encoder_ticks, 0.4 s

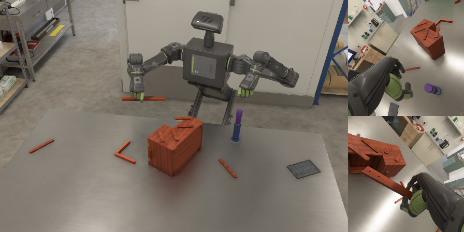R joints 79 27 -35 79 60 -99 4, 593 -180 1027, 0 -1 -100, 87 50 -1, 8, tips 17 31 106, 18 63 107, 6 45 63, -10 43 56, -22 42 50. L joints 102 75 -60 111 94 -93 24, 410 331 1078, 0 0 -100, -97 26 0, 19, tips 17 -23 107, 17 -71 108, 7 -44 74, -10 -40 66, -22 -39 59. Torso joints 304. Base. Camera 1953 592 2090, -74 -31 -60, -40 92 1
2946,2355,1655,2944,2729,924,2088,8,17,31,106,18,63,107,6,45,63,-10,43,56,-22,42,50,3209,2899,1367,3316,3119,984,2316,19,17,-23,107,17,-71,108,7,-44,74,-10,-40,66,-22,-39,59,304,0,0,2048

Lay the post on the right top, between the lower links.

2996,2200,1542,2895,2535,909,2409,0,18,39,102,19,54,103,6,45,63,-10,42,56,-22,42,50,3206,2902,1366,3320,3118,990,2317,19,16,-23,107,17,-71,107,7,-44,74,-10,-41,65,-22,-39,59,307,0,0,2048
